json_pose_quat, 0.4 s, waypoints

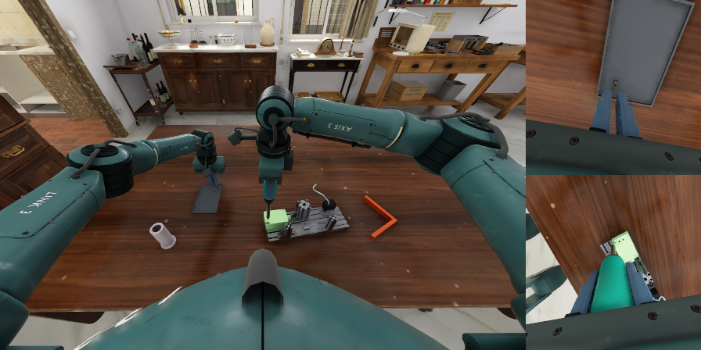R 407 -19 242, 0 1 -100, 100 -9 0, 36. L 611 202 43, 0 0 -100, 2 100 0, 9. Base. Head 0 45. Camera 111 0 585, 71 0 -71, 0 -100 0
{"right": {"position": [0.407, -0.019, 0.242], "rotation": [0.005, -0.740, -0.673, -0.005], "gripper": 0.036}, "left": {"position": [0.611, 0.202, 0.043], "rotation": [0.000, 0.008, 1.000, -0.001], "gripper": 0.009}, "base": [0.000, 0.000, 0.000], "head": [-0.001, 0.787]}

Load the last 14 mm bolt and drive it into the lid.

{"right": {"position": [0.407, -0.019, 0.244], "gripper": 0.000}, "left": {"position": [0.610, 0.203, 0.037]}}
